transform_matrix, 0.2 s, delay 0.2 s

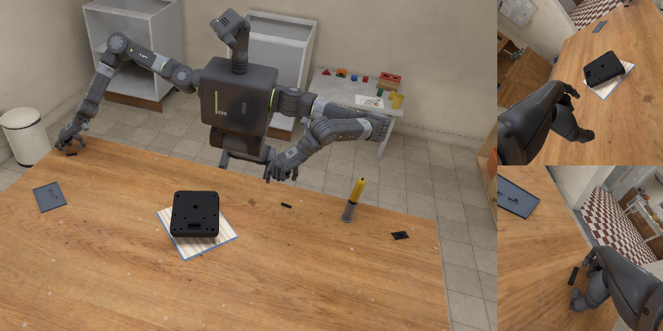R 234 -700 29, 0 0 -100, 59 -81 0, 32, tips 15 14 109, 15 80 110, 6 44 74, -10 40 66, -21 39 60. L 380 269 288, 1 -1 -100, -50 86 -2, 52, tips 15 -1 124, 15 -92 125, 7 -44 74, -10 -40 66, -21 -39 59. Base. Camera 1322 364 1126, -75 -17 -65, -28 96 7
right matrix: 0.807 0.591 0.000 0.234 0.591 -0.807 0.002 -0.700 0.001 -0.001 -1.000 0.029; gripper: 0.032; thumb: 0.015 0.014 0.109; index: 0.015 0.080 0.110; middle: 0.006 0.044 0.074; ring: -0.010 0.040 0.066; little: -0.021 0.039 0.060
left matrix: -0.863 -0.505 0.014 0.380 -0.505 0.863 -0.009 0.269 -0.007 -0.015 -1.000 0.288; gripper: 0.052; thumb: 0.015 -0.001 0.124; index: 0.015 -0.092 0.125; middle: 0.007 -0.044 0.074; ring: -0.010 -0.040 0.066; little: -0.021 -0.039 0.059
base: 0.000 0.000 0.000

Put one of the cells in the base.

right matrix: 0.807 0.590 0.000 0.239 0.590 -0.807 0.000 -0.705 0.000 0.000 -1.000 0.021; middle: 0.007 0.044 0.074; ring: -0.010 0.040 0.067
left matrix: -0.863 -0.505 0.013 0.380 -0.505 0.863 -0.010 0.268 -0.006 -0.015 -1.000 0.288; thumb: 0.015 0.000 0.124; little: -0.021 -0.039 0.060
